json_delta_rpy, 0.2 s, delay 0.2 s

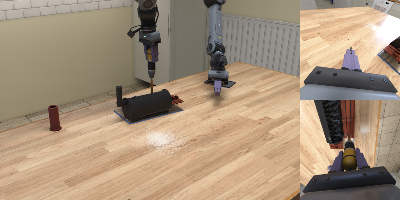R 265 -207 226, 0 12 -99, -100 1 0, 36. L 473 9 68, 58 -69 -43, -76 -64 0, 2. Base. Camera 1430 -1188 647, -71 59 -38, 64 77 -1

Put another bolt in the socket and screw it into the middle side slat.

{"right": {"position": {"x": 0.1, "y": 0.4, "z": -1.8}, "grip": 0.00}, "left": {"grip": 0.00}}
